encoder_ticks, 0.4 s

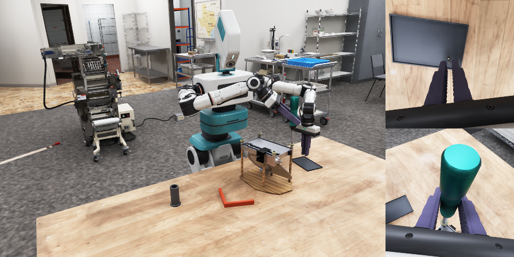R joints 93 28 -75 95 -106 60 26, 599 34 321, 55 55 -63, 71 -71 0, 31. L joints 72 56 -81 106 -102 87 -33, 442 276 41, 0 1 -100, -99 -14 0, 10. Torso joints 312. Base. Camera 1533 -942 768, -85 41 -34, 45 89 -5
3108,2362,1199,3126,841,2731,2342,31,2866,2686,1126,3250,892,3037,1675,10,312,0,0,2048

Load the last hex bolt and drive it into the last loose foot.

3104,2361,1196,3125,839,2729,2341,0,2866,2685,1126,3248,893,3037,1674,10,312,0,0,2048
